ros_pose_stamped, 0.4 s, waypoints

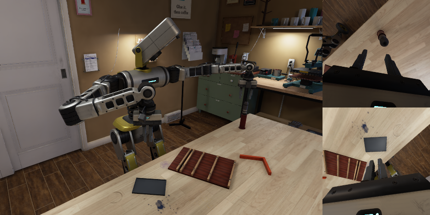R 384 -224 256, -1 1 -100, -57 -82 0, 11. L 349 637 251, 0 -1 -100, 77 63 -1, 52. Base. Camera 981 -655 679, -71 60 -36, 64 77 0
right_pose: {position: {x: 0.3843, y: -0.2244, z: 0.2557}, orientation: {x: -0.954, y: 0.300, z: 0.003, w: 0.002}}
right_gripper: {position: 0.0111}
left_pose: {position: {x: 0.3486, y: 0.6367, z: 0.2508}, orientation: {x: 0.428, y: 0.904, z: -0.004, w: 0.000}}
left_gripper: {position: 0.0518}
base: {forward: 0.0000, left: 0.0000, turn_left: 0.000}

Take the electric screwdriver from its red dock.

right_pose: {position: {x: 0.3844, y: -0.2245, z: 0.2556}, orientation: {x: -0.954, y: 0.300, z: 0.004, w: 0.002}}
left_pose: {position: {x: 0.3449, y: 0.6774, z: 0.2453}, orientation: {x: 0.387, y: 0.922, z: 0.003, w: 0.001}}
base: {forward: 0.0001, left: 0.0000, turn_left: 0.000}
